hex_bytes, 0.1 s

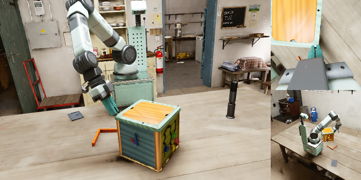R -109 321 681, 42 90 -14, -35 2 -94, 6. Camera 536, -2 33 95, 100 6 0

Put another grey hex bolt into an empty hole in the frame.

7FC7FE7FE800800800C93
